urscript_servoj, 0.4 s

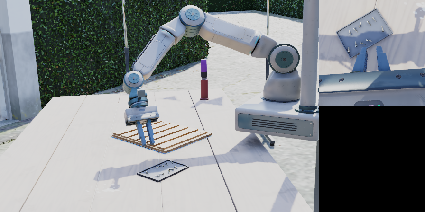R joints -22 63 42 84 1 45 84, 352 522 82, -48 38 -79, 62 78 0, 18. Torso joints 513. Base. Camera -453 1706 574, 52 -82 -25, -85 -53 -4
servoj([-0.3812, 1.0975, 0.7398, 1.4637, 0.0126, 0.7919, 1.4682])
rq_move(213)
set_torso([0.513])
set_base([0.000, 0.000, 0.0000])

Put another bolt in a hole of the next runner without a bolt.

servoj([-0.4717, 1.3299, 0.8208, 1.2104, 0.0697, 0.8883, 1.3589])
rq_move(212)
set_base([0.000, 0.000, -0.0002])
